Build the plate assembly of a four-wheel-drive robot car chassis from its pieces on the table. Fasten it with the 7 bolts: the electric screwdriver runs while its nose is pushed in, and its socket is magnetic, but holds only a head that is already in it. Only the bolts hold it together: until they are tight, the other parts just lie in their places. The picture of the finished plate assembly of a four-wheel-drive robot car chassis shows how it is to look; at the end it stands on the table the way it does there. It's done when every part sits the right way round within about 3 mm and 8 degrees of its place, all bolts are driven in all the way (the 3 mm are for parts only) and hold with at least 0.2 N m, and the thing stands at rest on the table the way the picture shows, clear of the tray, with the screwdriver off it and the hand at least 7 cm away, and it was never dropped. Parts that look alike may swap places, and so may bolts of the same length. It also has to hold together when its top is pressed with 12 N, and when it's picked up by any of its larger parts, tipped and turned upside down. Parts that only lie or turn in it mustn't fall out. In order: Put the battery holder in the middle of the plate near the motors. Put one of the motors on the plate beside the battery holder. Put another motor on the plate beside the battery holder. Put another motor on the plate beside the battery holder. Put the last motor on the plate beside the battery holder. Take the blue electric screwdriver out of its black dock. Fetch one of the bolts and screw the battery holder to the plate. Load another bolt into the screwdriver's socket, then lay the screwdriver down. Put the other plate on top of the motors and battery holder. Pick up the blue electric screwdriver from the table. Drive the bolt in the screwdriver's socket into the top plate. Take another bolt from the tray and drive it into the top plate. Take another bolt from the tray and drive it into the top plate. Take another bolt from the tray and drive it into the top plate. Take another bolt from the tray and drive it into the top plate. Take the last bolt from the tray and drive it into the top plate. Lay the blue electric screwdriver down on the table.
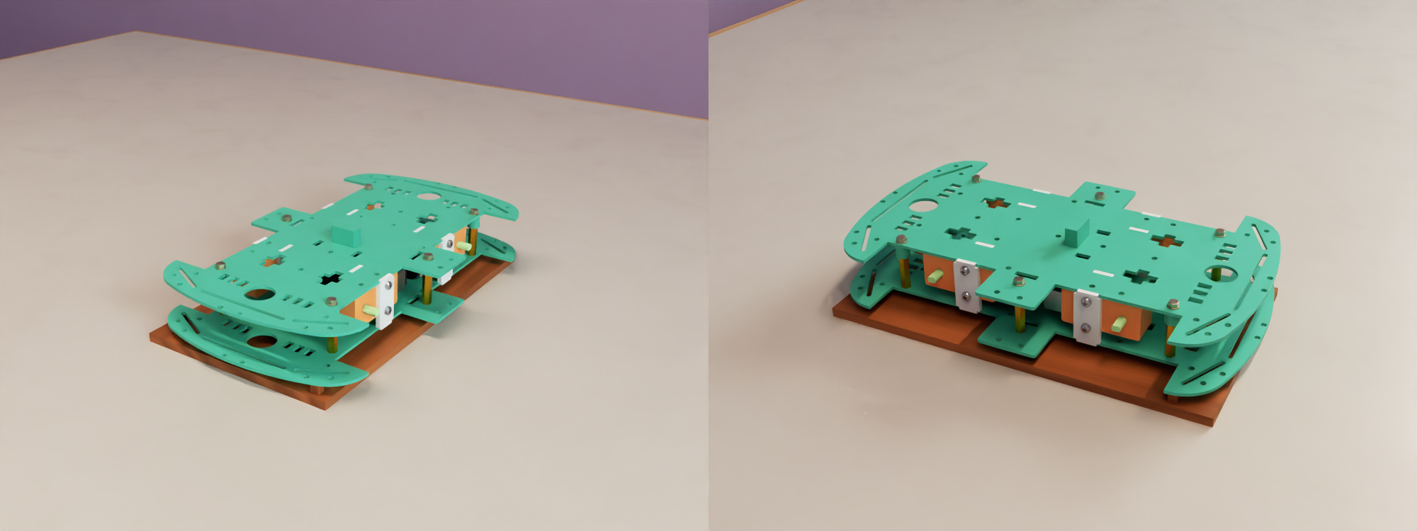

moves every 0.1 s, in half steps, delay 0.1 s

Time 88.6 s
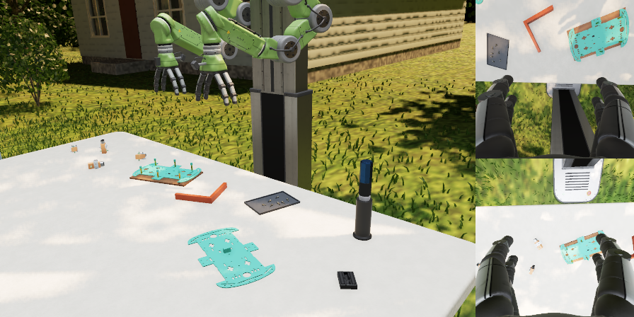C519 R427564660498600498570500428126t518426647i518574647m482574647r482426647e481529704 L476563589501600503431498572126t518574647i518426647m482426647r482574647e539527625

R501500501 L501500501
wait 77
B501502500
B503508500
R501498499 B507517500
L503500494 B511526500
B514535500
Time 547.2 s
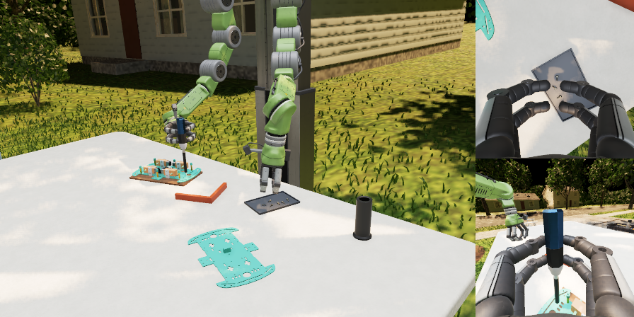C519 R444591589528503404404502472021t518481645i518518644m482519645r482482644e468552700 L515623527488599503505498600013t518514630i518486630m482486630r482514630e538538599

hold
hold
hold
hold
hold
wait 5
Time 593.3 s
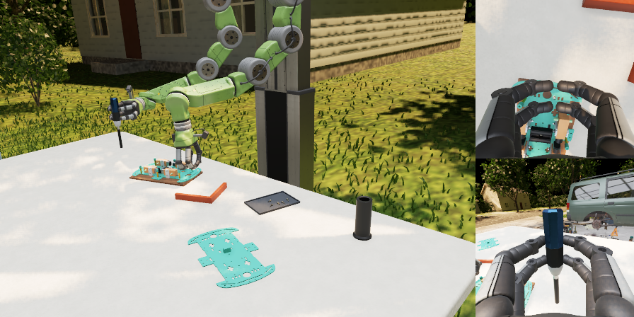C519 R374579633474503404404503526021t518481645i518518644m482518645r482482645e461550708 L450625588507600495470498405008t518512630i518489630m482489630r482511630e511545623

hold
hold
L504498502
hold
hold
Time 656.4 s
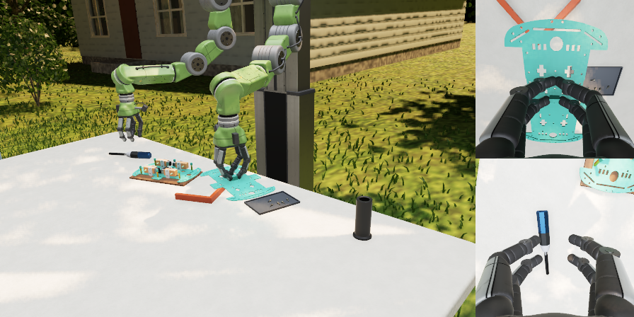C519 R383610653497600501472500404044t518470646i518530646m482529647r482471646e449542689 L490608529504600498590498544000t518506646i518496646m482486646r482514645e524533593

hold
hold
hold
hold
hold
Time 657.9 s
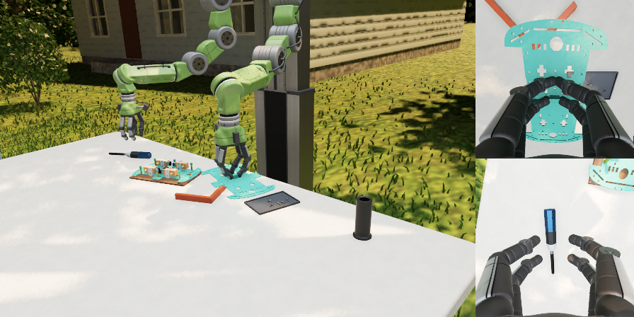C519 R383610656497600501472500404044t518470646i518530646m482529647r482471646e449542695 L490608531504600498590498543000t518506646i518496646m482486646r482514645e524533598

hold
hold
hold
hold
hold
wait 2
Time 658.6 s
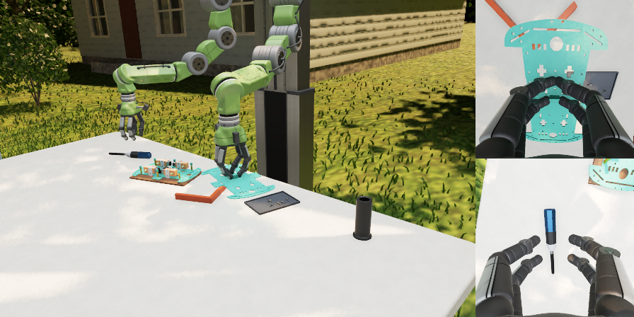C519 R383610656497600501472500404044t518470646i518530646m482529647r482471646e449542695 L490608531504600498590498543000t518506646i518496646m482486646r482514645e524533598

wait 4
L501498504500502500500
L494498514500508500500
L487498528500518500500
L478498547500534500500
L470498565500548500500
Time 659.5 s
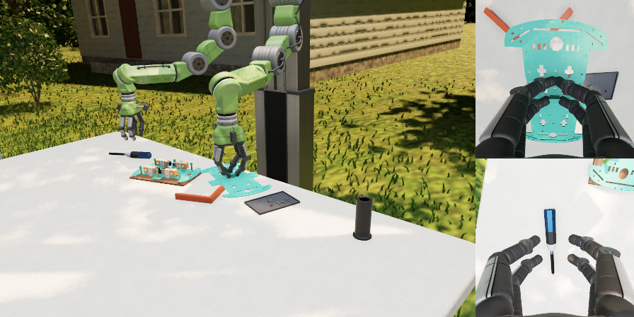C519 R383610656497600501472500404044t518470646i518530646m482529647r482471646e449542695 L488608534503600498593498535000t518506646i518496646m482486646r482514645e524533600

L465498580500556500500
L463500585500558500500
L463502585501560499500
L462500583501560499500
L462500583500560500500
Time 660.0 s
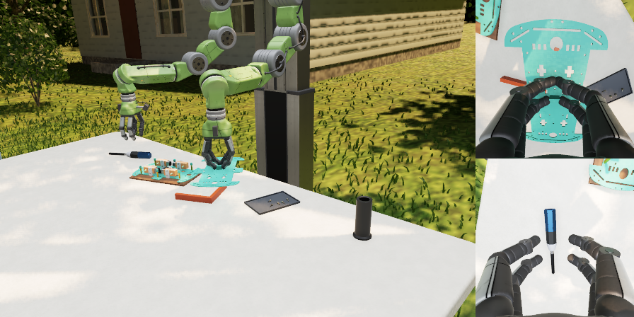C519 R383610656497600501472500404044t518470646i518530646m482529647r482471646e449542695 L479608554503600496599497486000t518506646i518496646m482486646r482514645e525537613

L461500584500560500500
L462500583503560500500
L462500583503560500500
L463502585503560500500
L462500586501560499500
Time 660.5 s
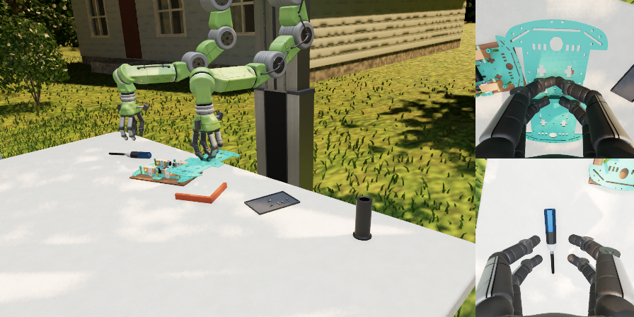C519 R383610656497600501472500404044t518470646i518530646m482529647r482471646e449542695 L468609575501600495578496437000t518506646i518496646m482486646r482514645e527539623

L462498586501560499500
L462498586501558501500
L461498584501560501500
L461498584503560500500
L462498583503560500500
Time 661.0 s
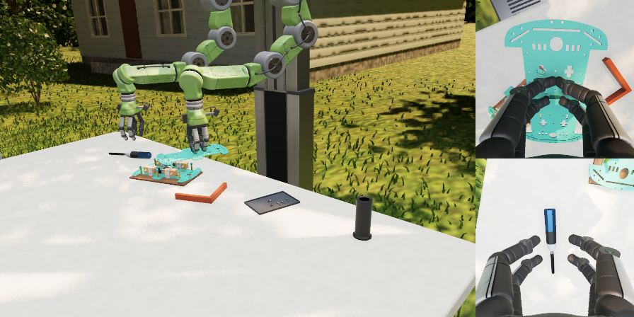C519 R383610656497600501472500404044t518470646i518530646m482529647r482471646e449542695 L457609596499600496534496406000t518506646i518496646m482486646r482514645e526540629

L464500582503560500500
L464502582501560501500
L464502582501558501500
L466500579503556500500
L471498569501550499500
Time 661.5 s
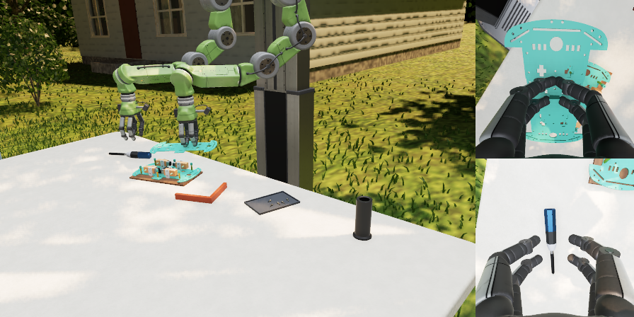C519 R383610656497600501472500404044t518470646i518530646m482529647r482471646e449542695 L447609617498600497482497402000t518506646i518496646m482486646r482514645e522541633

L478498553503538500500
L484496533501524501500
L492496515501512501500
hold
hold
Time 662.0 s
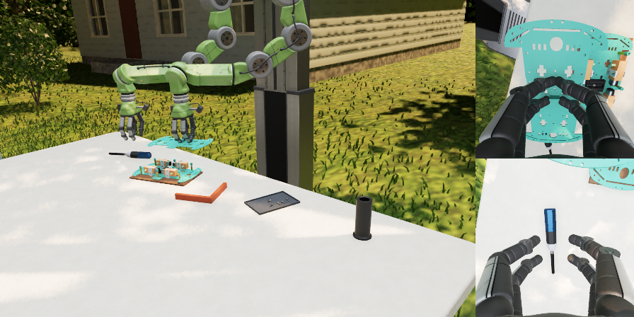C519 R383610656497600501472500404044t518470646i518530646m482529647r482471646e449542695 L442609626498600498458498409000t518506646i518496646m482486646r482514645e517540635

hold
hold
hold
hold
hold
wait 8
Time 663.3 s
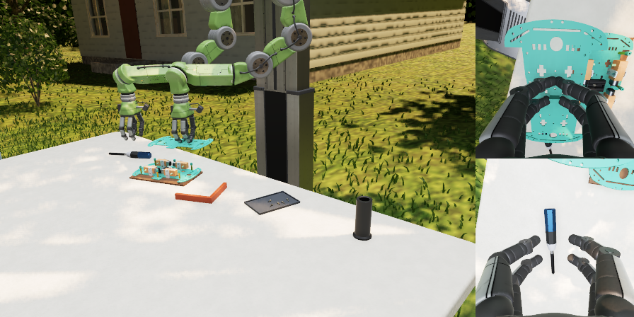C519 R383610656497600501472500404044t518470646i518530646m482529647r482471646e449542695 L442609626498600499458498409000t518506646i518496646m482486646r482514645e517540635

hold
hold
hold
hold
hold
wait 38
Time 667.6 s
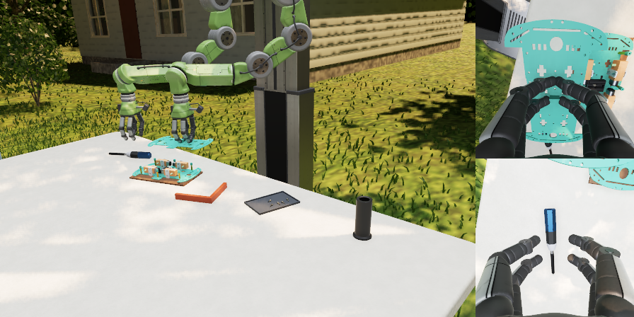C519 R383610656497600501472500404044t518470646i518530646m482529647r482471646e449542695 L442609626498600499458498409000t518506646i518496646m482486646r482514645e517540635

hold
hold
hold
hold
hold
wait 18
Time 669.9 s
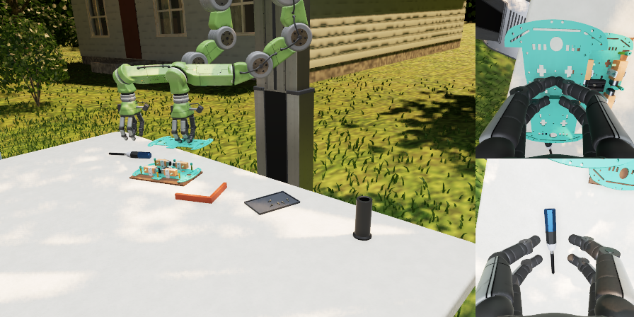C519 R383610656497600501472500404044t518470646i518530646m482529647r482471646e449542695 L442609626498600499458498409000t518506646i518496646m482486646r482514645e517540635

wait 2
L502498496
L497500484
L487504468
L477508448
L469508431
L465508423
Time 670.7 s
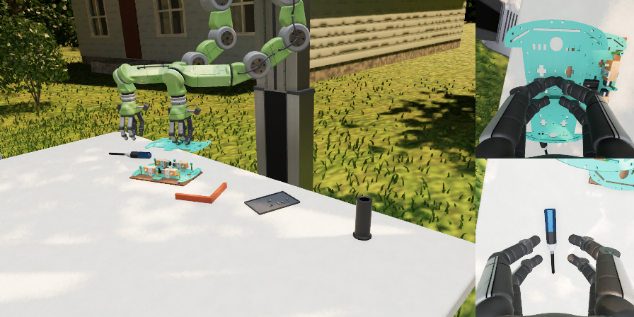C519 R383610656497600501472500404044t518470646i518530646m482529647r482471646e449542695 L439610620498600499458498409000t518506646i518496646m482486646r482514645e514540633

L465510423
L471514432
L480520445
L489526464
L497528481
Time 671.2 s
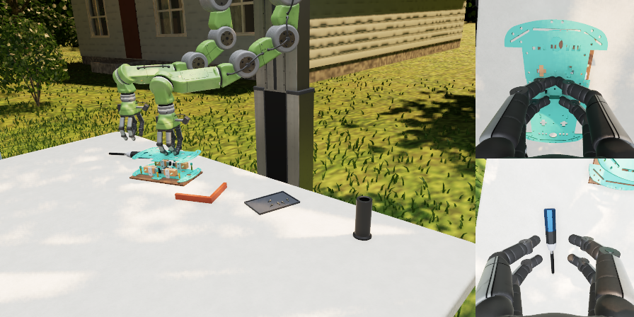C519 R383610656497600501472500404044t518470646i518530646m482529647r482471646e449542695 L431614602499600499458499409000t518506646i518496646m482486646r482514645e502537625

L502524493
L503516500
hold
hold
hold
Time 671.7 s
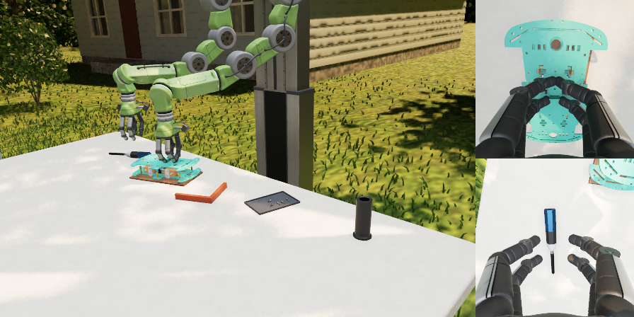C519 R383610656497600501472500404044t518470646i518530646m482529647r482471646e449542695 L430619600498600499458498409000t518506646i518496646m482486646r482514645e500538624

hold
hold
hold
hold
hold
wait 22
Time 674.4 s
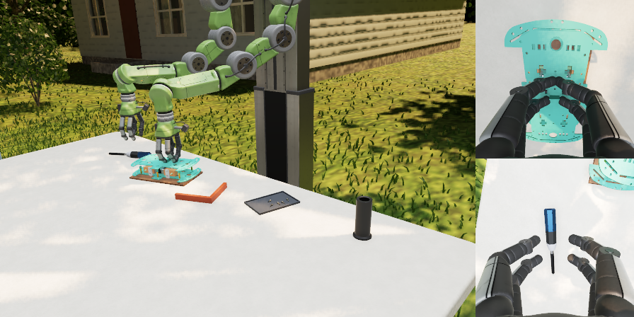C519 R383610656497600501472500404044t518470646i518530646m482529647r482471646e449542695 L430619600498600499458498409000t518506646i518496646m482486646r482514645e501538624

hold
hold
hold
hold
hold
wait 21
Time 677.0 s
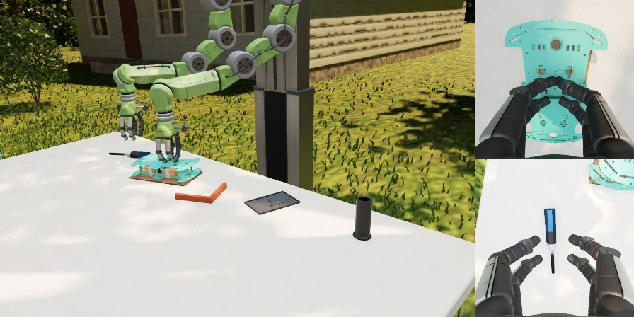C519 R383610656497600501472500404044t518470646i518530646m482529647r482471646e449542695 L430619600498600499458498409000t518506646i518496646m482486646r482514645e501538624

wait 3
L501500499
L499504499
L499506499
L500504500
L504502502
L506500503
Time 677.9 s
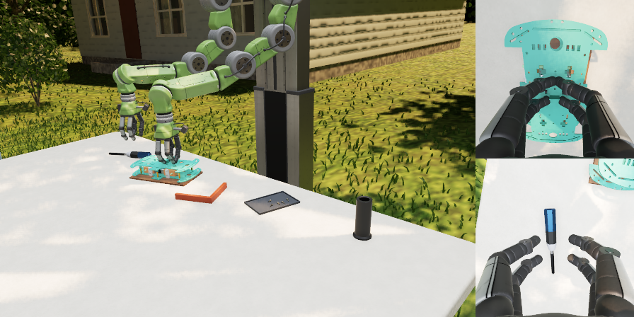C519 R383610656497600501472500404044t518470646i518530646m482529647r482471646e449542695 L430621600498600499458498409000t518506646i518496646m482486646r482514645e500538623

L506500503
L506500503
hold
hold
hold
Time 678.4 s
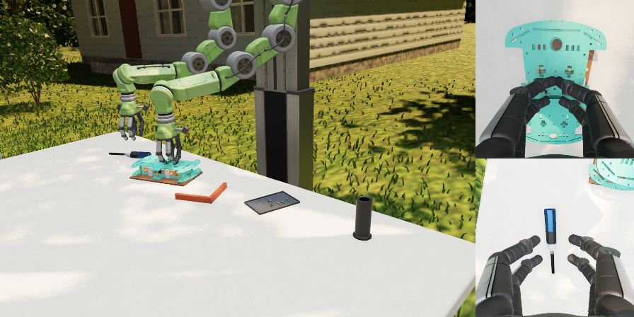C519 R383610656497600501472500404044t518470646i518530646m482529647r482471646e449542695 L430621600498600499458498409000t518506646i518496646m482486646r482514645e500539624

hold
hold
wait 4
L501498499
hold
L503498497
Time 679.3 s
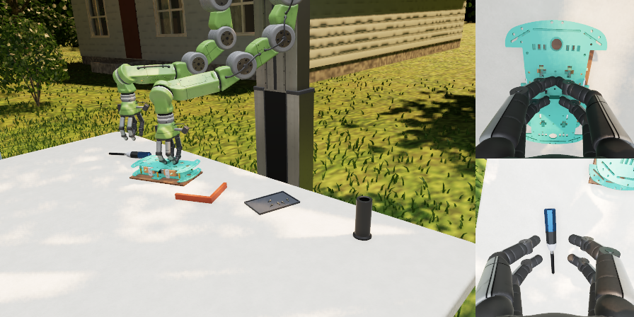C519 R383610656497600501472500404044t518470646i518530646m482529647r482471646e449542695 L430621600498600499458498409000t518506646i518496646m482486646r482514645e500539624

L504498499
L504498499499500501500
L506498500
L503498500
hold
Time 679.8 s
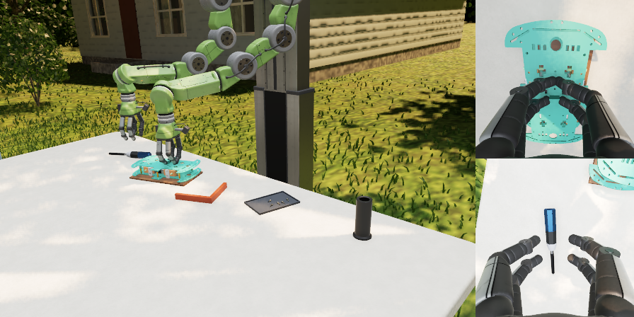C519 R383610656497600501472500404044t518470646i518530646m482529647r482471646e449542695 L431621600497600498458497409000t518506646i518496646m482486646r482514645e501539624

L501500501
L501500501
hold
hold
L503498497
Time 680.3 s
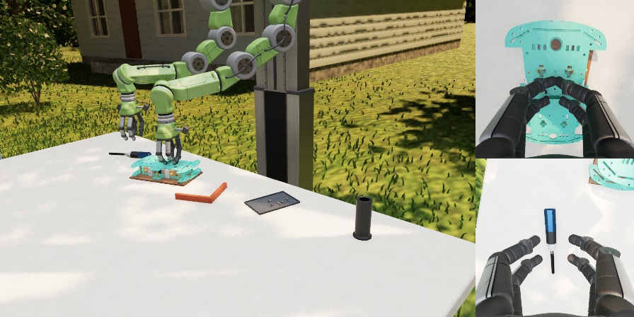C519 R383610656497600501472500404044t518470646i518530646m482529647r482471646e449542695 L430621600498600498458497409000t518506646i518496646m482486646r482514645e501539624

hold
L504498499
hold
hold
L504500502
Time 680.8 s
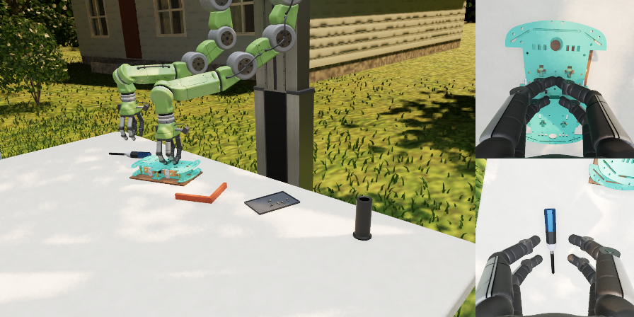C519 R383610656497600501472500404044t518470646i518530646m482529647r482471646e449542695 L430621600498600498458497409000t518506646i518496646m482486646r482514645e501539624

hold
L501500501
hold
L500500500
L500500500
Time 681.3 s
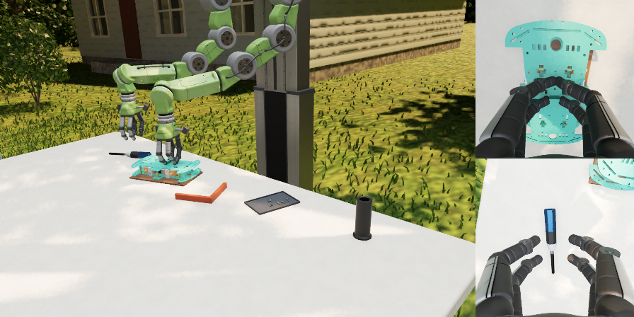C519 R383610656497600501472500404044t518470646i518530646m482529647r482471646e449542695 L430621600498600498458497409000t518505645i518497645m482487645r482513645e501539624

Lr500481491
L503500500m500518492
Lr500483492
hold
hold
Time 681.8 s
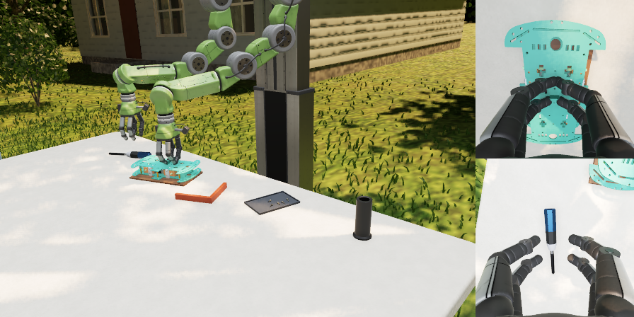C519 R383610656497600501472500404044t518470646i518530646m482529647r482471646e449542695 L430621600497600498458497409000t518505645i518498645m482489645r482511644e501539624

hold
hold
hold
hold
hold
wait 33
